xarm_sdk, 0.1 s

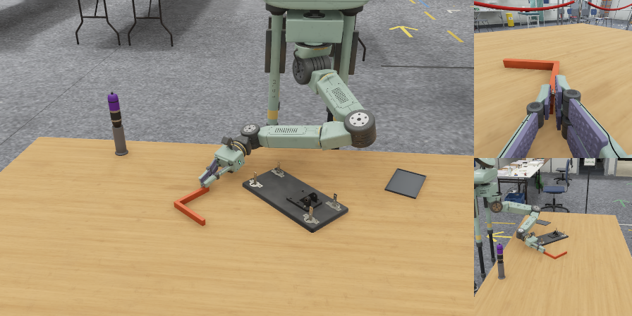R 683 -332 33, 81 -53 -26, -55 -84 0, 5. Base. Camera 1839 -107 788, -86 -9 -50, -10 99 -1
arm.set_servo_cartesian([683.0, -331.9, 33.2, -179.7, -75.0, -33.4])
arm.set_gripper_position(36)
base.move(0.0, 0.0, 0.0)

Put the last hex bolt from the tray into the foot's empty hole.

arm.set_servo_cartesian([683.3, -332.8, 36.6, -179.7, -74.8, -33.3])
arm.set_gripper_position(1)
base.move(0.0, -0.1, 0.0)
